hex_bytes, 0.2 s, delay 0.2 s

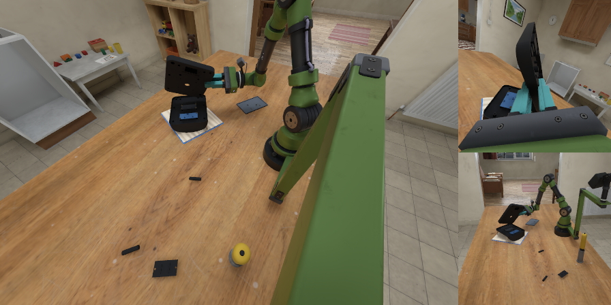R -92 344 617, -99 -2 -14, -11 -49 86, 19. Camera 537, 0 81 59, 100 0 0

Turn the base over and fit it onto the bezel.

82580D7F98027E79D2FF8
